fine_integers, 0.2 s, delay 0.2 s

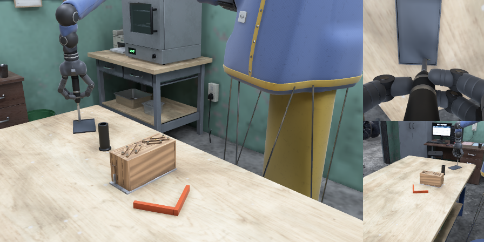R 745 -446 119, -4 -7 -100, 98 -18 -3, 16, tips 0 -24 159, 15 15 158, -15 13 160. Base. Camera 939 1100 593, -39 -85 -37, -91 41 0
74546,-44619,11924,23857,19907,-1211,1555,0,-2383,15906,1517,1504,15845,-1517,1340,15963,0,0,0

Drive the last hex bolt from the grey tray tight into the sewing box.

74198,-43954,11829,22669,21202,-1171,35,0,-1263,15388,1517,520,15350,-1517,354,15396,-2,-3,2
